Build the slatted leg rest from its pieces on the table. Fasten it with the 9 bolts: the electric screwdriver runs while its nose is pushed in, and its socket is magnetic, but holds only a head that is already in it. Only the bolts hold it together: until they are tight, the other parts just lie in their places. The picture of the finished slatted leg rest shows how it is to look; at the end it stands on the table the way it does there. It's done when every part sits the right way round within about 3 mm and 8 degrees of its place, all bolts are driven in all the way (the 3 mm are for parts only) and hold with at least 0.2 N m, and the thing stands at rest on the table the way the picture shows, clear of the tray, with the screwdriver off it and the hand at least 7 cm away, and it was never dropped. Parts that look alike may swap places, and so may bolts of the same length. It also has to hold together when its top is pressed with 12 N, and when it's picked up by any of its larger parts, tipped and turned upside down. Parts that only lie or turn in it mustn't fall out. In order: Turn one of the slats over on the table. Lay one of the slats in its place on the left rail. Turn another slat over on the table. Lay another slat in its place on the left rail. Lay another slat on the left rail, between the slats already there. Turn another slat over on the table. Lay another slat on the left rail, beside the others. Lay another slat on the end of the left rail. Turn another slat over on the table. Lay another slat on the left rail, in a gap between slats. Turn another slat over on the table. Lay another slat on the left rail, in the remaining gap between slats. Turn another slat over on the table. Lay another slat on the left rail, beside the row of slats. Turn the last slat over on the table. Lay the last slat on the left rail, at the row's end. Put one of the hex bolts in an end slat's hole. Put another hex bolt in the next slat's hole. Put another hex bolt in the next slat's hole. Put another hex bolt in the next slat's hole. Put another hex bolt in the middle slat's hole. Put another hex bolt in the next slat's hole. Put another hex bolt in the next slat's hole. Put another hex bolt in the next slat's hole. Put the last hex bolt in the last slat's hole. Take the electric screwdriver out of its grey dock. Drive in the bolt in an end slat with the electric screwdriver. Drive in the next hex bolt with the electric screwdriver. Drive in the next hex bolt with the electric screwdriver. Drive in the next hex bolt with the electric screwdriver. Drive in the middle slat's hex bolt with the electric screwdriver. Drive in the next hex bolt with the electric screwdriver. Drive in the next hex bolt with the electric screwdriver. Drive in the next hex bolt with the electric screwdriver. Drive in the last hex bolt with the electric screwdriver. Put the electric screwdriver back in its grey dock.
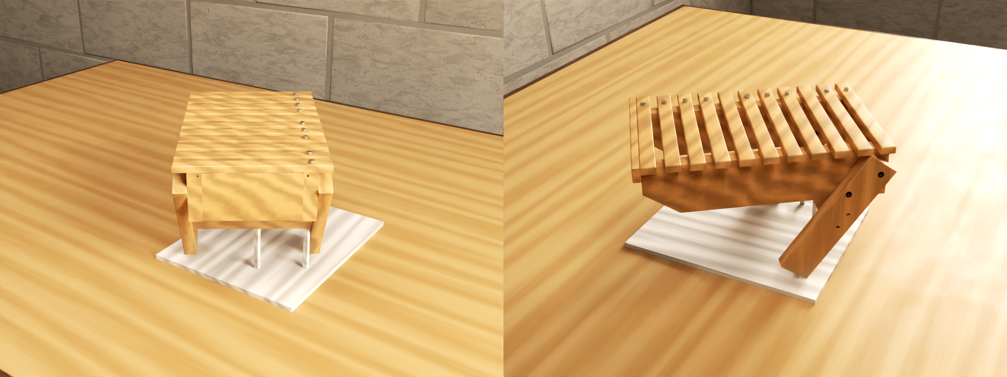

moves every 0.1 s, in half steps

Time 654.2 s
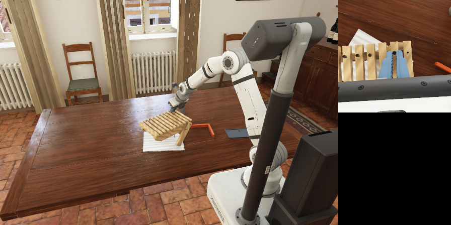C530 R504679557465585539576501565006e568572472

hold
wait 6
R500500500500500500515
R500500500500500500506
hold
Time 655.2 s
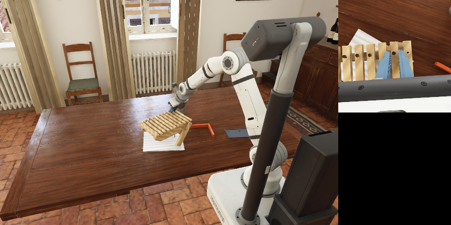C530 R504679557465585539576501565019e567572472

hold
hold
hold
hold
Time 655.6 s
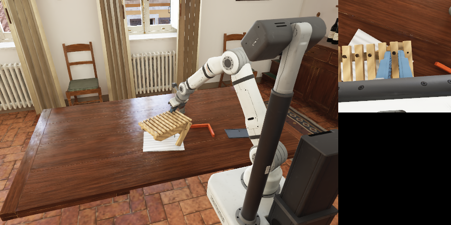C530 R504679557465585539576501565012e567572472

hold
hold
hold
hold
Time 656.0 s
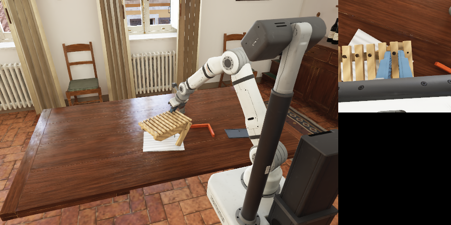C530 R504679557465585539576501565012e567572472

hold
hold
hold
hold
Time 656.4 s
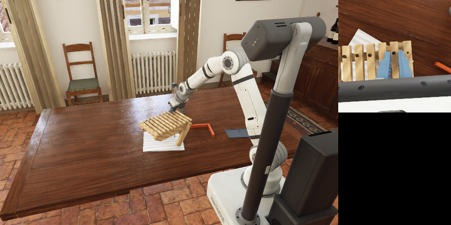C530 R504679557465585539576501565012e567572472

hold
hold
hold
hold
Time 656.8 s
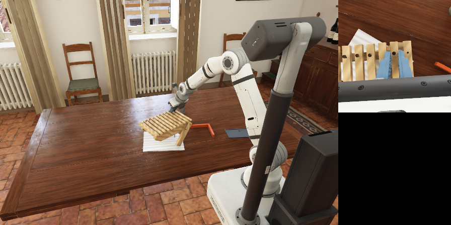C530 R504679557465585539576501565012e567572472

hold
hold
hold
hold
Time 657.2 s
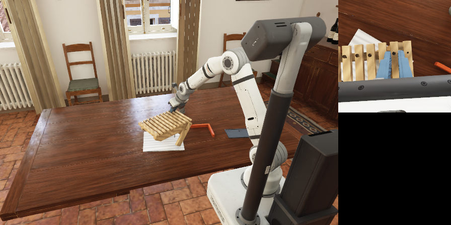C530 R504679557465585539576501565012e567572472

hold
R503496499
R503484499
R506474502498498499503
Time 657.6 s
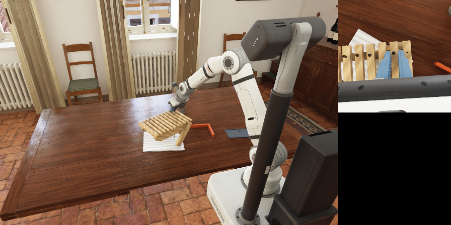C530 R505678557465585539576501565012e568571471

R519472503494490494500
R534482506490482491500
R549496506485476487495
R558508508484472484500
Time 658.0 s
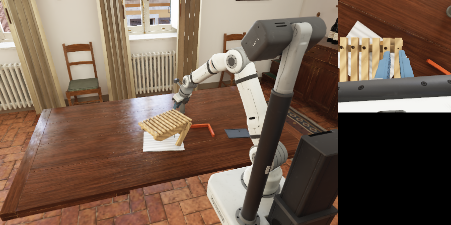C530 R511674557467590530568501573015e572570472

R561512510483470482500
R561512510485470480500
R561512510487470479500
R560512507487472479500
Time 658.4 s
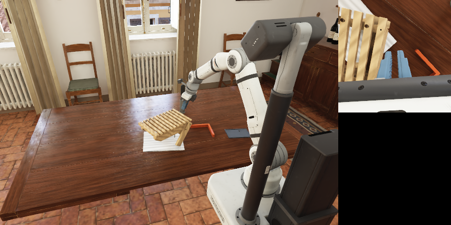C530 R524677559475596513551502586010e575573478

R562510508488472478500
R562506508488470478500
R562504505491470477500
R562502505494470477500
